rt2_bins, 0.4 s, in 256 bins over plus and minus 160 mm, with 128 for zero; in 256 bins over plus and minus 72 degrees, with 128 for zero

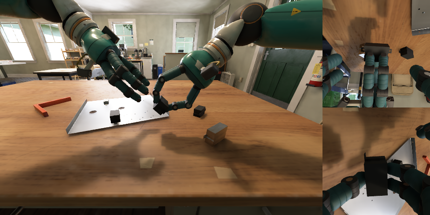R 473 -7 97, 0 71 -71, 1 71 71, 21, tips 0 -19 145, 12 19 146, -12 19 146. L 473 47 140, -1 -71 -71, 100 0 -1, 89, tips 0 54 146, 12 -52 147, -12 -52 147. Base. Head 0 24. Camera 191 0 207, 91 0 -41, 0 -100 0

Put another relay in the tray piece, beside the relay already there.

0 128 128 128 128 128 128 242 128 128 128 128 128 128 128 128 128 129 126 127 128 128 128 78 128 128 128 128 128 128 128 128 128 128 128 128 128 128
